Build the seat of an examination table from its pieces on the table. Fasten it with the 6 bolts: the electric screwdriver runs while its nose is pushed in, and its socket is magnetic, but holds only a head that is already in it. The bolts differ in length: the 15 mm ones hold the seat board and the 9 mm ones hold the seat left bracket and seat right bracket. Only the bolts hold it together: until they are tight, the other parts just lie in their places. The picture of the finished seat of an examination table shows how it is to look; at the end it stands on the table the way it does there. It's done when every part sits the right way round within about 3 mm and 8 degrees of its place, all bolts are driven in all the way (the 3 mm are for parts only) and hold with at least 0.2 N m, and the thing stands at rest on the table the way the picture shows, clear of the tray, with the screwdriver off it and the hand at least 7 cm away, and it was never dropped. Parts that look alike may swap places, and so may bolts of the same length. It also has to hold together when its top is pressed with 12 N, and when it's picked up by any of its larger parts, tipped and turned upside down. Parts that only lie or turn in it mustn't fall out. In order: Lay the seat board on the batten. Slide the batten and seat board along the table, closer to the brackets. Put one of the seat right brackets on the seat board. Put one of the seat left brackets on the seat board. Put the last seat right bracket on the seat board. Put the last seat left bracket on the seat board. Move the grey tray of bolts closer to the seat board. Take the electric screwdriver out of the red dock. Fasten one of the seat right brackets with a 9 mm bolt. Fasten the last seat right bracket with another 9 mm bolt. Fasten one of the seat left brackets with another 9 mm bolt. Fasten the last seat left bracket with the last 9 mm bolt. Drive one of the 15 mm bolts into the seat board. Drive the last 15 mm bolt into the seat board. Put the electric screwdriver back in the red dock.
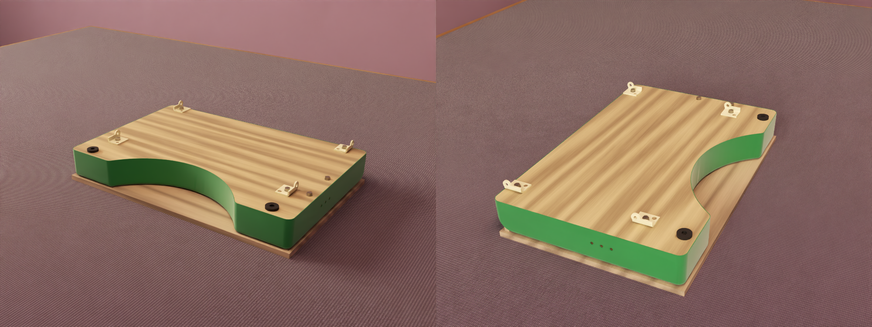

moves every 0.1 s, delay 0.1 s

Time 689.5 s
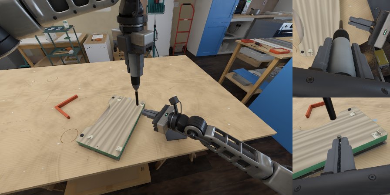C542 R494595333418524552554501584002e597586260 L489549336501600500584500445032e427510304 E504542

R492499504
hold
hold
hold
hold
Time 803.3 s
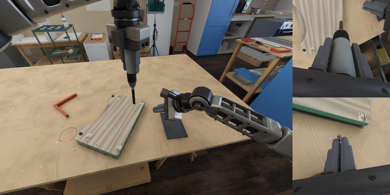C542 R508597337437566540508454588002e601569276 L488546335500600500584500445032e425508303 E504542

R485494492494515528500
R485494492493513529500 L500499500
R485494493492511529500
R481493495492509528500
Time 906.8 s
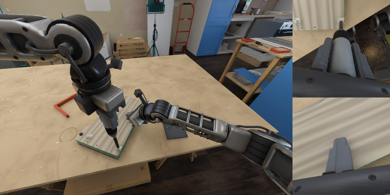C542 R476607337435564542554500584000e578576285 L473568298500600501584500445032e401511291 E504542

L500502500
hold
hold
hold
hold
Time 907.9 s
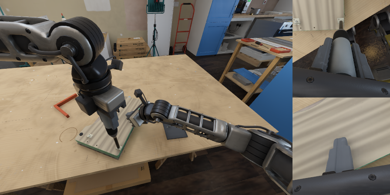C542 R476607337435564542554500584000e578576285 L474568298500600500584500445032e402511292 E504542

L499500498500500500500
L500499498
L501499500
L502500502
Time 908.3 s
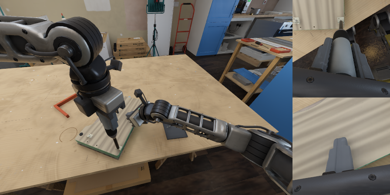C542 R476607337435564542554500584000e578576285 L473568297500600501584500445032e401511291 E504542

L502500503
hold
L499500501
L498500500
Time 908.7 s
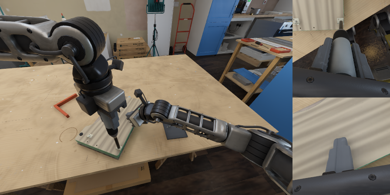C542 R476607337435564542554500584000e578576285 L474568298500600500584500445032e402511292 E504542

L497500500
hold
L500500500
L502500500
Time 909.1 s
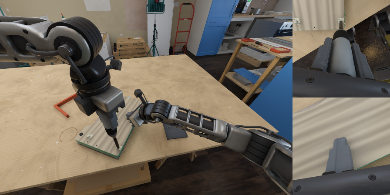C542 R476607337435564542554500584000e578576285 L473568298501600501584500445032e401512291 E504542

hold
hold
hold
hold
Le499533508
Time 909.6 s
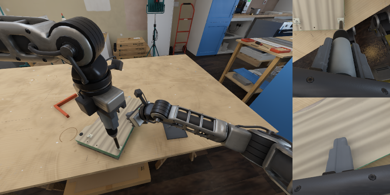C542 R476607337435564542554500584000e578576285 L474568298500600501584500445032e402511292 E504542

hold
hold
hold
hold
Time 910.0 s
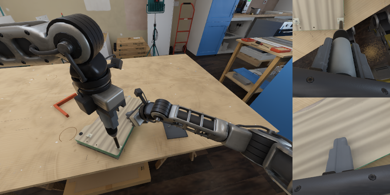C542 R476606337435564542554500584000e578575285 L474567298500600500584500445032e402519294 E504542

hold
hold
L501500500
hold
hold
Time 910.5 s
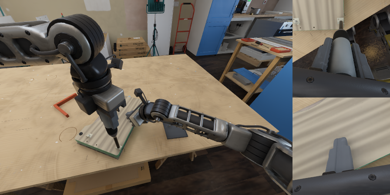C542 R476606337435564542554500584000e578575285 L474567298500600501584500445032e402519294 E504542

L499499501
L499500502
L499500502
L499500500
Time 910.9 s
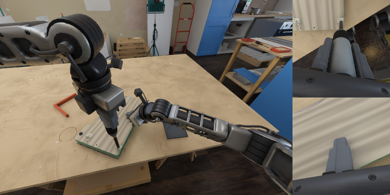C542 R476606337435564542554500584000e578575286 L474567298500600500584500445032e402519294 E504542

L500500499
L500500498
hold
L501500500
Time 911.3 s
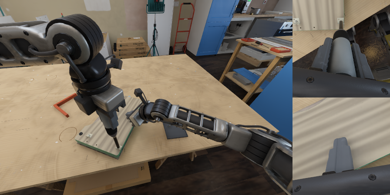C542 R476606337435564542554500584000e578575285 L473567298500600501584500445032e402519294 E504542

L501500501
L501500502
hold
hold
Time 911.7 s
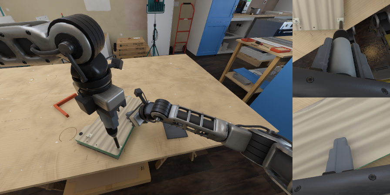C542 R476606337435564542554500584000e578575286 L474567298500600500584500445032e402519294 E504542

L499500500
hold
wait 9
L499499500
L498500500
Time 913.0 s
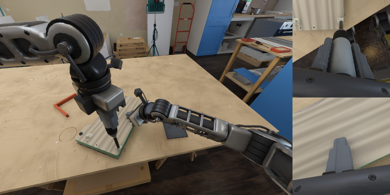C542 R476606337435564542554500584000e578575285 L474567298500600500584500445032e401519294 E504542

L500500500
L502500500
L503500500
hold
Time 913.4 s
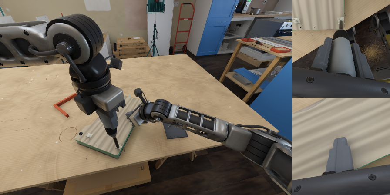C542 R476606337435564542554500584000e578575285 L474567298500600501584500445032e402519294 E504542

L500500501
L499500502
L498500502
hold
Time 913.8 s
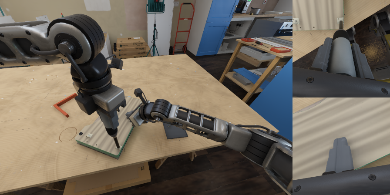C542 R476606337435564542554500584000e578575286 L474567298500600500584500445032e402519294 E504542

hold
L500499499
L501500498
hold
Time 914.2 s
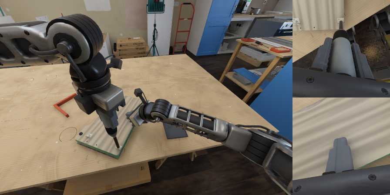C542 R476606337435564542554500584000e578575285 L473567298500600500584500445032e401519294 E504542

hold
L500500501
hold
hold
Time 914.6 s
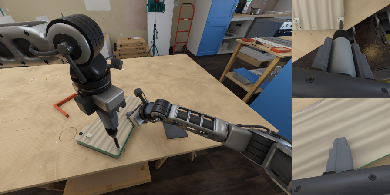C542 R476606337435564542554500584000e578575285 L474567298500600501584500445032e402519294 E504542

L500500501
hold
Le502527506
hold
hold
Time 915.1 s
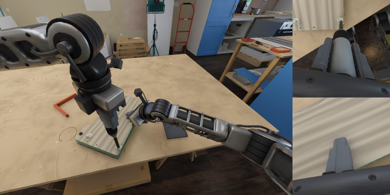C542 R476606337435564542554500584000e578575286 L474567298501600500584500445032e402523295 E504542

hold
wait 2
L500500501
L501500502
L500500502
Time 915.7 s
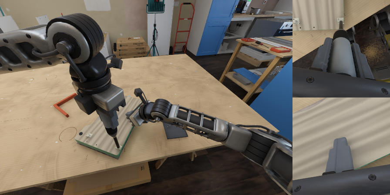C542 R476606337435564542554500584000e578575286 L474567298500600500584500445032e403525296 E504542

L499500500
L498500499
L498500498
L500500499
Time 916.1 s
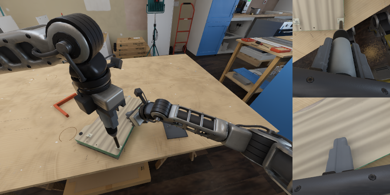C542 R476606337435564542554500584000e578575286 L473567298501600501584500445032e402525295 E504542

L501500500
L502500501
L502500501
hold
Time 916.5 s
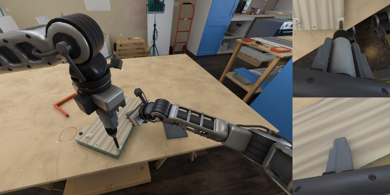C542 R476606337435564542554500584000e578575286 L474567298500600501584500445032e403525296 E504542

L499499501
L498500501
L498500501
hold
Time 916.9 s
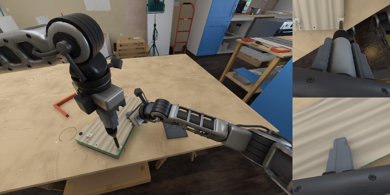C542 R476606337435564542554500584000e578575286 L473567298500600501584500445032e402525295 E504542

L501500500
hold
hold
hold
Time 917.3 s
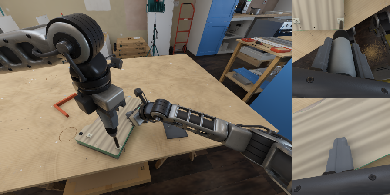C542 R476606337435564542554500584000e578575286 L474567298500600501584500445032e403525296 E504542

hold
Le503520503
hold
hold
hold
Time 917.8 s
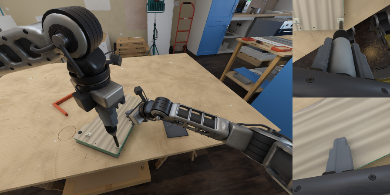C542 R476603337435564542554500584000e578574286 L474564298500600501584500445032e404528296 E504542

hold
hold
L500498500
L500496500e499493499
L500494501
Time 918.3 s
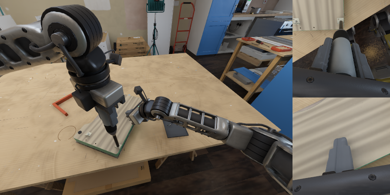C542 R476603337435564542554500584000e578574286 L474564298500600500584500445032e404528296 E504542

L499493502e497489497
L496494503
L493496505
L494498504
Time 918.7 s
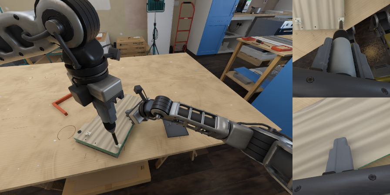C542 R476602337435564542554500584000e578574286 L473561298500600500584500445032e403523295 E504542

hold
L500499501
hold
hold
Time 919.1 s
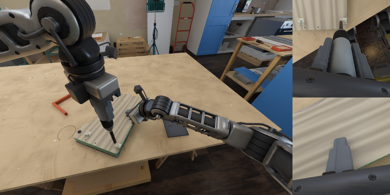C542 R476602337435564542554500584000e578574286 L471561299500600501584500445032e401523294 E504542

hold
hold
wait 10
L501500500
L503502498
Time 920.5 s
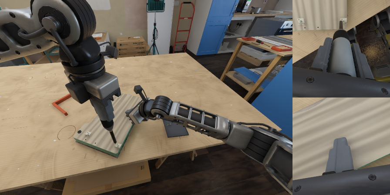C542 R476602337435564542554500584000e578574286 L471561300500600501584500445032e401523294 E504542

L505503497
L504503497
L502503498
L501503499
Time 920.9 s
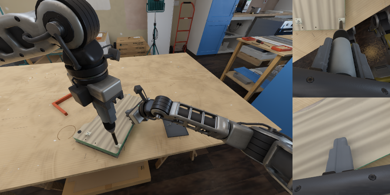C542 R476602337435564542554500584000e578574286 L473562298500600501584500445032e403523295 E504542

L501503500
L500503500
L500502500
hold
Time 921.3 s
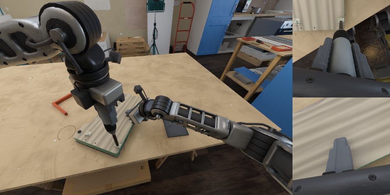C542 R476602337435564542554500584000e578574286 L473564298500600501584500445032e403524296 E504542

hold
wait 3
L500500501
L500500502
L499500502
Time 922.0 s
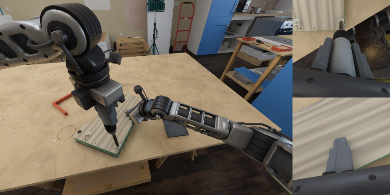C542 R476602337435564542554500584000e578574286 L473564298500600501584500445032e403524296 E504542

L499500500
L499500498
L500500498
L500500499
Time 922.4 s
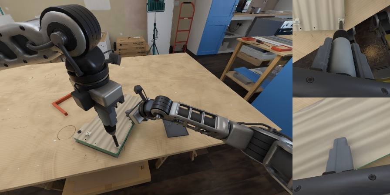C542 R476602337435564542554500584000e578574286 L473564298500600501584500445032e402525295 E504542

L501500500
L501500501
L502500502
L501500502
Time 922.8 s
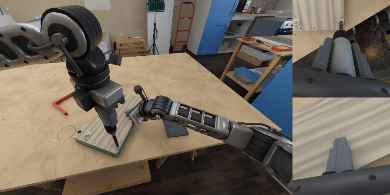C542 R476602337435564542554500584000e578574286 L473565298500600501584500445032e403525296 E504542

L499500501
L498500500
L498500500
L498500500
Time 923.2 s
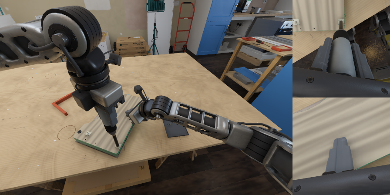C542 R476602337435564542554500584000e578574286 L473565298501600501584500445032e402525295 E504542

L500500500
hold
hold
hold
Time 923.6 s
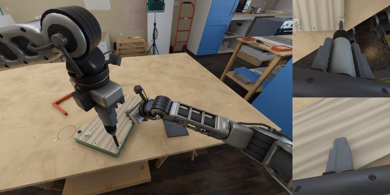C542 R476602337435564542554500584000e578574286 L473565298501600501584500445032e402525295 E504542

hold
hold
Le504517504
hold
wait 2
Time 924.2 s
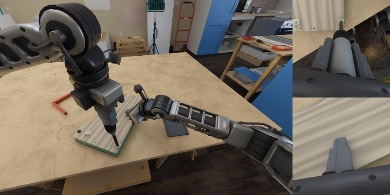C542 R476601337435564542554500584000e578574287 L473564298501600501584500445032e403528296 E504542

L500500500
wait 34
L500501500
R500506500 L500503500
hold
R500506500
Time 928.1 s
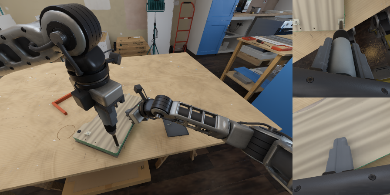C542 R476602337435564542554500584000e578574287 L473564298500600501584500445032e404529297 E504542

R501507499 L500503501
hold
L500503500
R501507500 L500503500
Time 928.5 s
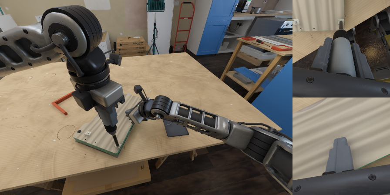C542 R476602337435563542554499584000e578574287 L473565298500600501584500445032e404529297 E504542

hold
L500503501
L500504501
hold
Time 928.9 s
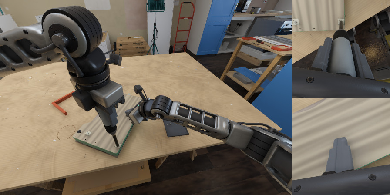C542 R476602338435563542554500584000e578574287 L473565298500600501584500445032e404529297 E504542

R501508500
hold
hold
hold
